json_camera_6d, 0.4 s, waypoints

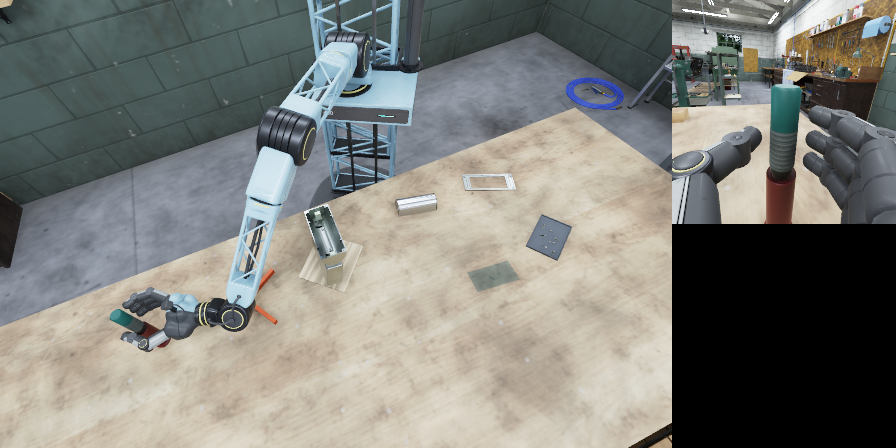R -533 258 866, -99 12 3, -8 -82 57, 50, tips 0 -38 176, 30 35 178, 0 35 178, -30 35 178. Base. Camera 970, -10 -56 -82
{"arm": {"position": [-0.533, 0.258, 0.866], "rotation": [-0.095, -0.565, -0.820, -0.075, -0.817, 0.571], "gripper": 0.050, "thumb": [0.000, -0.038, 0.176], "index": [0.030, 0.035, 0.178], "middle": [0.000, 0.035, 0.178], "ring": [-0.030, 0.035, 0.178]}, "base": [0.000, 0.000, 0.000]}

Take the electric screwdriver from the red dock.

{"arm": {"position": [-0.536, 0.258, 0.866], "rotation": [-0.097, -0.564, -0.820, -0.075, -0.817, 0.571], "gripper": 0.033, "thumb": [0.000, -0.030, 0.175], "index": [0.030, 0.032, 0.178], "middle": [0.000, 0.031, 0.178], "ring": [-0.030, 0.031, 0.177]}, "base": [0.000, 0.000, 0.000]}
